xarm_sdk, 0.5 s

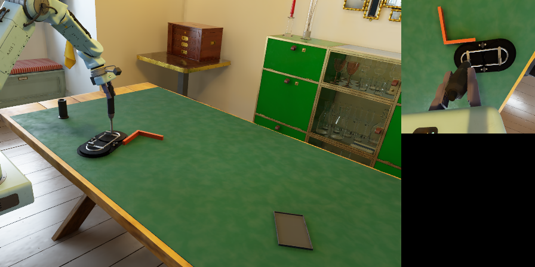R 596 116 206, 20 -33 -92, -86 -50 0, 28. Base. Camera -91 -993 640, 69 59 -42, 68 -73 8
arm.set_servo_cartesian([595.9, 115.9, 205.9, -179.9, -22.9, -59.8])
arm.set_gripper_position(325)
base.move(0.0, 0.0, 0.0)

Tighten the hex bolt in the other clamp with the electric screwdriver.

arm.set_servo_cartesian([599.4, 115.7, 206.5, -180.1, -22.4, -59.7])
arm.set_gripper_position(0)
base.move(0.0, -0.2, 0.0)
